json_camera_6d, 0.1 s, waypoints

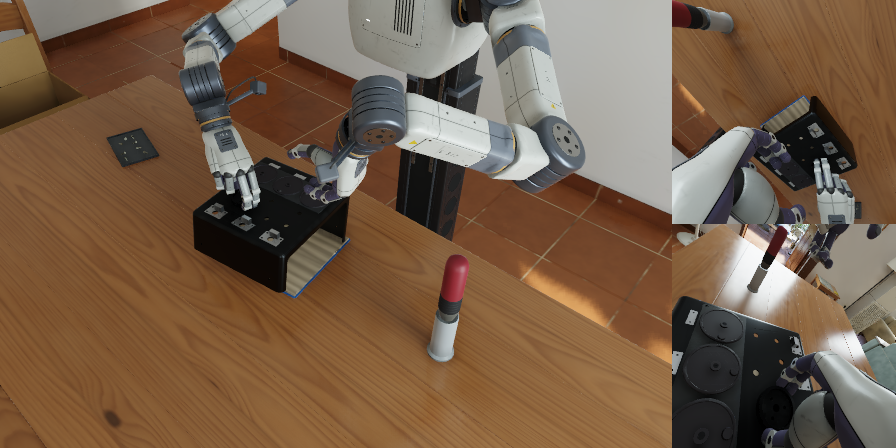R -182 -58 1129, 2 75 66, 46 58 -67, 48, tips 16 14 125, 24 77 125, 6 77 125, -10 43 56, -22 42 51. L -51 -86 924, -72 -13 68, -42 -70 -58, 51, tips 15 -14 124, 24 -80 125, 6 -80 125, -10 -40 66, -21 -39 59. Base. Camera 1611, 0 -75 -66
{"right": {"position": [-0.182, -0.058, 1.129], "rotation": [0.887, -0.319, 0.335, 0.462, 0.579, -0.672], "gripper": 0.048, "thumb": [0.016, 0.014, 0.125], "index": [0.024, 0.077, 0.125], "middle": [0.006, 0.077, 0.125], "ring": [-0.010, 0.043, 0.056], "little": [-0.022, 0.042, 0.051]}, "left": {"position": [-0.051, -0.086, 0.924], "rotation": [-0.552, 0.701, -0.452, -0.416, -0.701, -0.579], "gripper": 0.051, "thumb": [0.015, -0.014, 0.124], "index": [0.024, -0.080, 0.125], "middle": [0.006, -0.080, 0.125], "ring": [-0.010, -0.040, 0.066], "little": [-0.021, -0.039, 0.059]}, "base": [0.000, 0.000, 0.000]}

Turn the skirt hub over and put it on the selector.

{"right": {"position": [-0.181, -0.058, 1.129], "rotation": [0.886, -0.322, 0.333, 0.462, 0.569, -0.680], "gripper": 0.033, "thumb": [0.016, 0.024, 0.124], "index": [0.023, 0.072, 0.124], "middle": [0.006, 0.072, 0.124], "ring": [-0.010, 0.043, 0.056], "little": [-0.021, 0.041, 0.051]}, "left": {"position": [-0.051, -0.086, 0.924], "rotation": [-0.552, 0.701, -0.452, -0.416, -0.701, -0.579], "gripper": 0.052, "thumb": [0.015, -0.013, 0.124], "index": [0.024, -0.080, 0.125], "middle": [0.006, -0.080, 0.125], "ring": [-0.010, -0.040, 0.066], "little": [-0.021, -0.039, 0.059]}, "base": [0.000, -0.001, 0.000]}
